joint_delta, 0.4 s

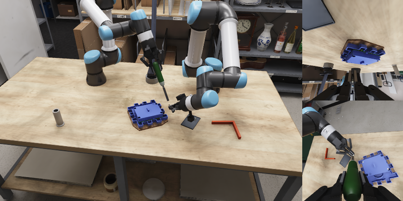R joints 41 0 104 133 86 37, 401 78 338, 32 39 -86, 15 -92 -36, 30. L joints -4 17 104 81 56 34, 485 177 149, -50 -60 -62, 77 -63 -1, 3. Camera 1449 198 917, -79 -11 -60, -14 99 0

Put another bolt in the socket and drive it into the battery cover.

R501508503513500501480 L501489499489499501497
